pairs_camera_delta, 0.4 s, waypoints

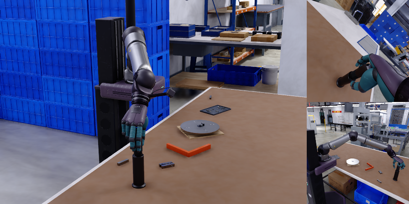R -48 145 1367, -2 98 19, -25 18 -95, 50, tips 15 15 124, 23 79 125, 6 79 125, -10 41 66, -21 39 60. Base. Camera 682, -1 -96 -29

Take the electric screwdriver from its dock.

position x=-1 y=+6 z=+1 grip=-1 thumb thumb_x=+0 thumb_y=-1 thumb_z=+0 index index_x=+0 index_y=-1 index_z=+0 middle middle_x=+0 middle_y=-1 middle_z=+0 ring ring_x=+0 ring_y=+0 ring_z=-1 little little_x=+0 little_y=+0 little_z=+0 | base forward=+0 left=+0 turn_left=+0.0
